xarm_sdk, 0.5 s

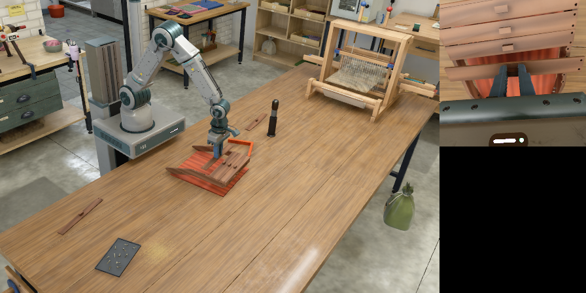R 483 91 880, 0 0 -100, 11 -99 0, 17. Base. Camera 1355 -1029 1863, -51 66 -55, 77 63 4
arm.set_servo_cartesian([483.5, 90.6, 880.4, -179.8, 0.2, 6.5])
arm.set_gripper_position(129)
base.move(0.0, 0.0, 0.0)

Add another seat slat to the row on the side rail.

arm.set_servo_cartesian([485.4, 95.1, 862.0, -179.8, 0.2, 8.5])
arm.set_gripper_position(0)
